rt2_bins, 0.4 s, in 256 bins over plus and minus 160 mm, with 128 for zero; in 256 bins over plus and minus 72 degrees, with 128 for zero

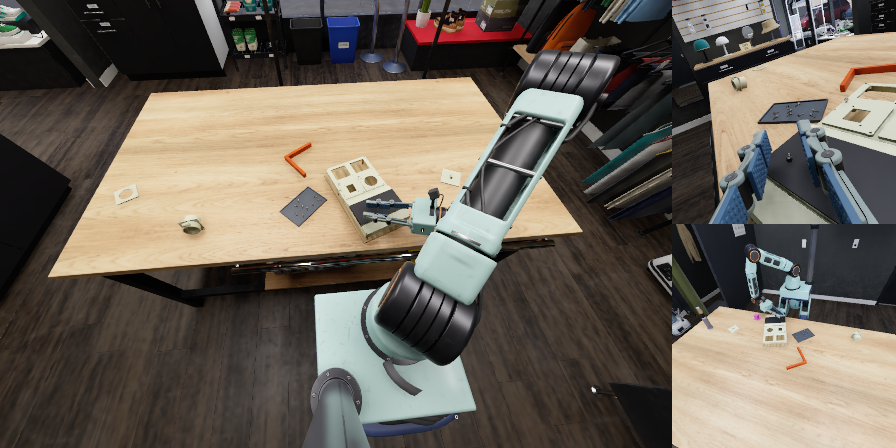R 360 -17 849, 35 92 -19, 93 -35 0, 32. Base. Camera -14 129 1428, 50 -5 -87, -9 -100 0

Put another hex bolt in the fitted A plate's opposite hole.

0 127 127 126 128 128 128 234 128 128 128
